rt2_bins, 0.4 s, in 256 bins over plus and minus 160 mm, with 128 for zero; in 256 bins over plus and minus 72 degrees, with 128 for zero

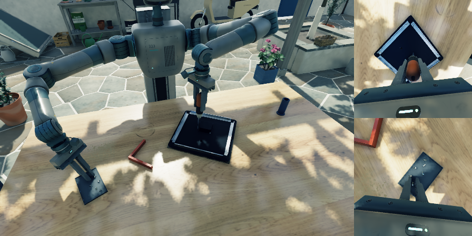R 663 -454 19, 21 29 -93, 80 -60 0, 13. L 523 98 184, 0 1 -100, -92 -39 0, 36. Base. Camera 1224 -180 743, -74 17 -64, 25 97 -3

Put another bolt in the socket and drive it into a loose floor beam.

0 128 128 128 128 128 128 228 129 130 128 128 128 128 255 128 128 128
